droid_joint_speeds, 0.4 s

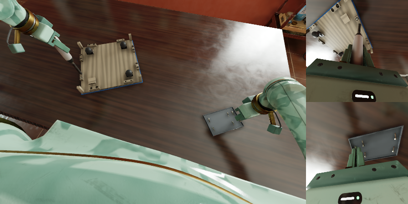R joints 28 41 -32 109 91 -127 49, 420 -277 792, 0 0 -100, -55 84 0, 3. L joints 45 93 -47 109 106 -72 28, 437 486 943, 31 -5 -95, 18 98 0, 30. Torso joints 307. Base. Camera 137 18 1321, 42 13 -90, 29 -96 0

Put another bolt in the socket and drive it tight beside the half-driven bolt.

[0.00, 0.00, 0.00, 0.00, 0.00, 0.00, 0.00, 0.95, 0.01, 0.00, 0.01, 0.00, 0.02, -0.02, 0.01, 1.00, 0.000, 0.000, 0.000, 0.000]
